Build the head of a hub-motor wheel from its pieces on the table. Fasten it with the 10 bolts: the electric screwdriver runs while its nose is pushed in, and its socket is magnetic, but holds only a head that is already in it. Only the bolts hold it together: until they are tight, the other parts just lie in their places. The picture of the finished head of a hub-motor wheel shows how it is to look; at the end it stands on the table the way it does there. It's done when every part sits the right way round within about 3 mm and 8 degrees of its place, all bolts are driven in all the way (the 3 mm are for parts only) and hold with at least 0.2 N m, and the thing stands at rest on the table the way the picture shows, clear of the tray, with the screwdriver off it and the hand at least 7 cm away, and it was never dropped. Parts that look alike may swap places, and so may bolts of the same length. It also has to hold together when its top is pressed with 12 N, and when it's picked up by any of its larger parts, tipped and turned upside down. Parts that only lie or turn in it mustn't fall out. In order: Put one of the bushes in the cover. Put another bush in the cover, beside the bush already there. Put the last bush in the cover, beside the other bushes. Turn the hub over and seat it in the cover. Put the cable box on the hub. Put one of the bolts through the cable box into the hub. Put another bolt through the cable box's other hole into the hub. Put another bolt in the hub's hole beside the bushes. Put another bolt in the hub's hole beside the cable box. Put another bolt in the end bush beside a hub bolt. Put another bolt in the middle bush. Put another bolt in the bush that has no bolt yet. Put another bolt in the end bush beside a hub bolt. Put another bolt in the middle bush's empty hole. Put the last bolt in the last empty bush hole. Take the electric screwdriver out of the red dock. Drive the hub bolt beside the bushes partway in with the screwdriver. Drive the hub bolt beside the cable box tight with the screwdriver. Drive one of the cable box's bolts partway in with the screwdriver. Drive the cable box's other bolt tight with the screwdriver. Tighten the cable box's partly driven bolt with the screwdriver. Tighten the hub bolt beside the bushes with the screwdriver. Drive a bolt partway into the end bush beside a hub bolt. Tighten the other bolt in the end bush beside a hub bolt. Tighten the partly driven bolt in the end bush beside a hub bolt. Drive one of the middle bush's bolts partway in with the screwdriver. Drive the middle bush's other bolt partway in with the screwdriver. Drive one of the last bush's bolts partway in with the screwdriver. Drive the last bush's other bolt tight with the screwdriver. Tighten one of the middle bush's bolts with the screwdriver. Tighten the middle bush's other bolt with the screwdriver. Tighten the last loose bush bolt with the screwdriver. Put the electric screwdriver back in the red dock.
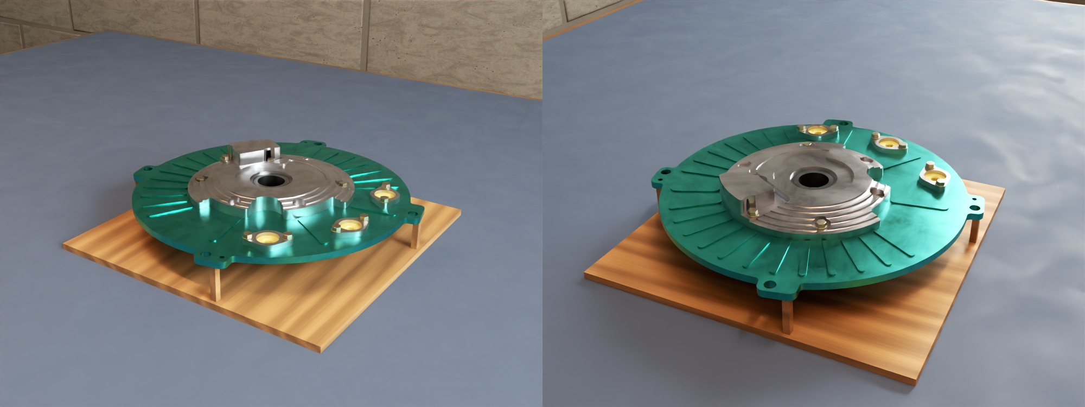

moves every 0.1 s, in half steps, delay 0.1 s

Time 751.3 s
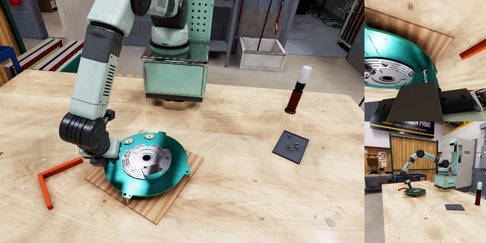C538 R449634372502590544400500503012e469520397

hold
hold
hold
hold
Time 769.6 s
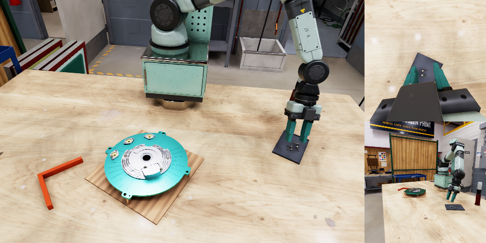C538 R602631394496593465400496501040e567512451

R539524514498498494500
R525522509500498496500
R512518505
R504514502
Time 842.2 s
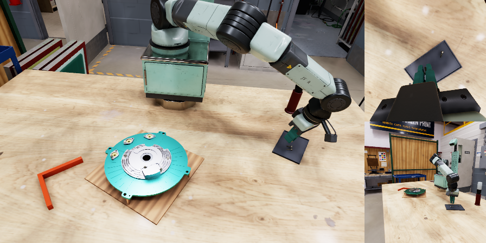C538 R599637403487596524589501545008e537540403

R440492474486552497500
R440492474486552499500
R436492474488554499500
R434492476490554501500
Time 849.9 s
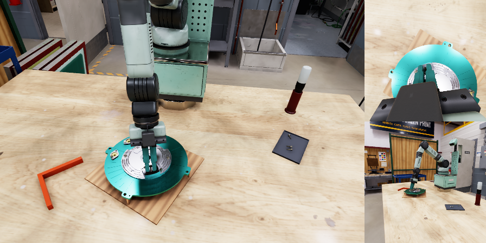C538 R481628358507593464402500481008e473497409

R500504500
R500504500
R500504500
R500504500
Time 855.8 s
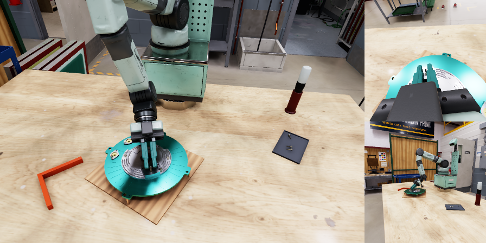C538 R481627358516554417402501481009e454515404

hold
hold
hold
hold
hold
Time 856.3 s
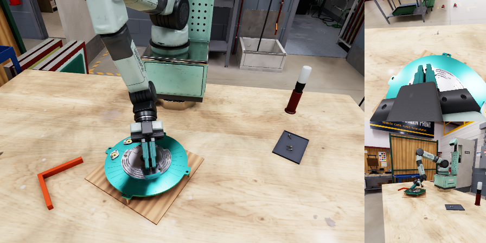C538 R481627358516554417402501481008e454515404

hold
hold
hold
hold
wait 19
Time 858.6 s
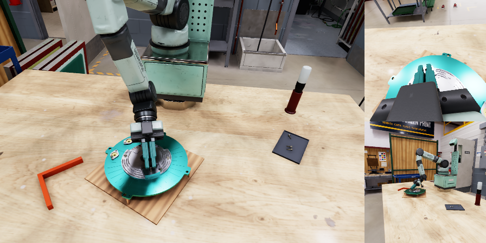C538 R481627358516554417402501481008e454515404

R500494500
R500482500
R498468508506500500500
R493456524522502503500
R489458543536506504500
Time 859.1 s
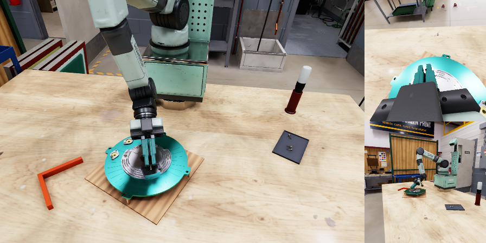C538 R481623359516555418402501481008e454510406

R485470553546508503500
R483484557552510503500
R483498559554514503500
R483504559554516501500
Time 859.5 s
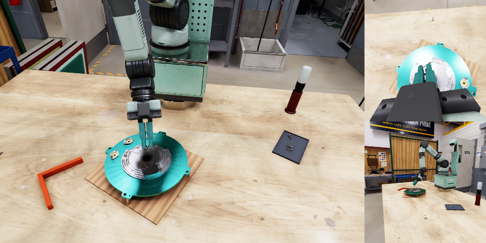C538 R478616370511578439401504487008e462490418

R485506553552518501500
R485504551554520501500
R485504549552522499500
R485502547550522497500
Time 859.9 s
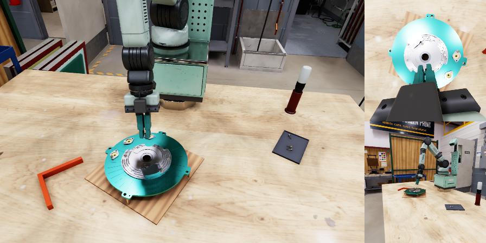C538 R475617382505596473400506503008e470482423

R489502543548522497500
R490508541548524497500
R492518535544522497500
R492530529536518496500
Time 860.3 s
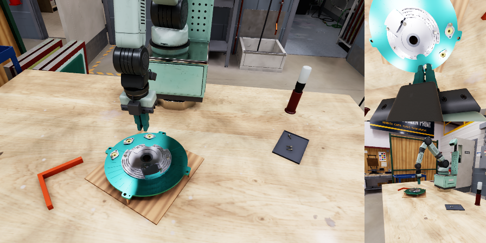C538 R472617392506600508402504522008e474484420

R493538522532516496500
R493540518526514496500
R495540514518510497500
R496534508510506497500
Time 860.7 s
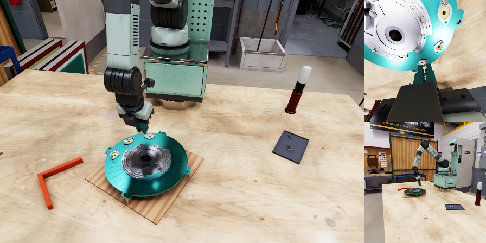C538 R471625397511594531406500534008e472494411

R500524504504502500500
R500514500
R500506500
hold
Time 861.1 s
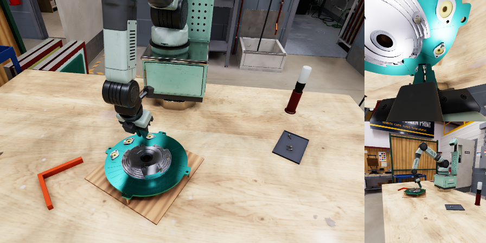C538 R471630398513593535407499537008e470500407

hold
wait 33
R500502500
R500504500
R500506500
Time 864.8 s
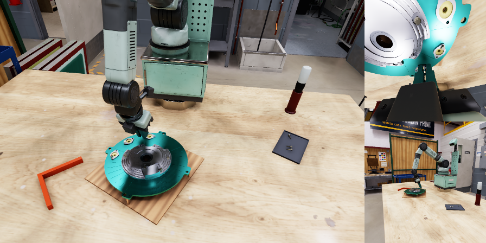C538 R471630398513593535407499537008e470500407

R498506500
R498506500
R500504500
R502502500
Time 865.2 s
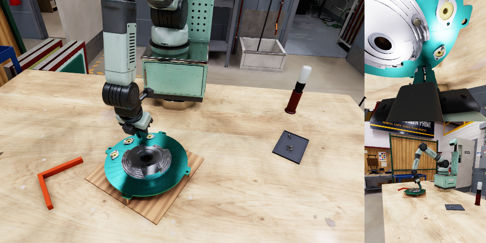C538 R470632398513593535407499537008e470501406

R502502500
R500504500
R500504500
hold
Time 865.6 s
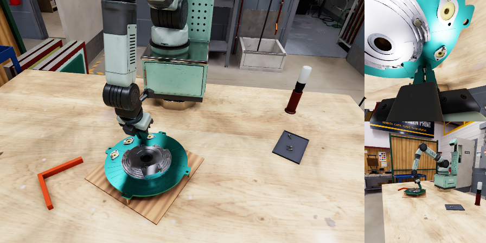C538 R471632398513593535407499537008e470501406

R500502500
hold
R500502500
hold
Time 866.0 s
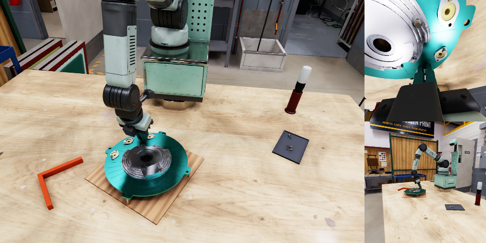C538 R471633398513593535407499537008e470502406

R500502500
hold
hold
hold
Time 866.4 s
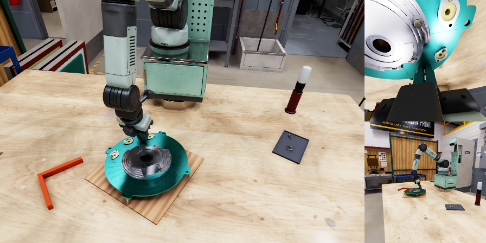C538 R471633398513593535407499537008e470502405

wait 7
R500500500500500500514
R500500500500500500504
hold
hold
hold
hold
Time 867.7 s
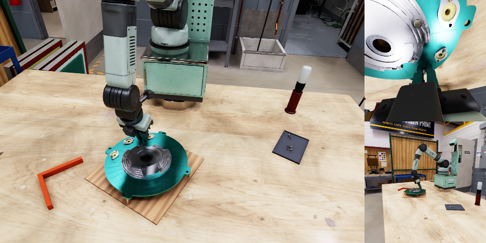C538 R471633398513593535407499537012e470502405

hold
hold
hold
hold
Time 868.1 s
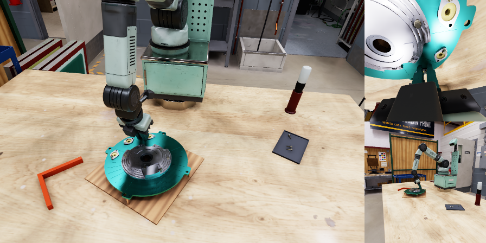C538 R471633398513593535407499537012e470502405

hold
hold
hold
hold
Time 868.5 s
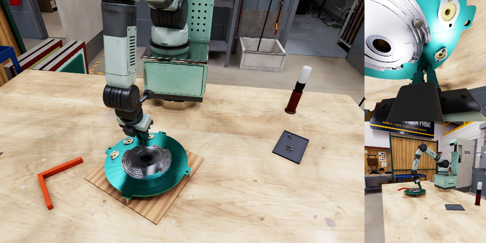C538 R471633398513593535407499537012e470502405

hold
hold
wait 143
R500498498
R500486498
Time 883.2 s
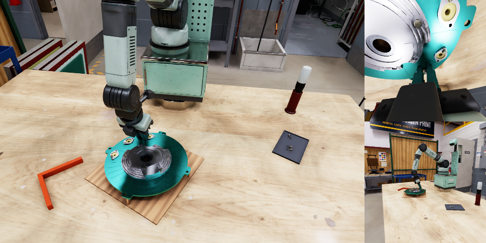C538 R471633398513593535407499537012e470502405

R506470500500500502528
R524452501498498506500
R542440501494494508500
R560436500493490512500
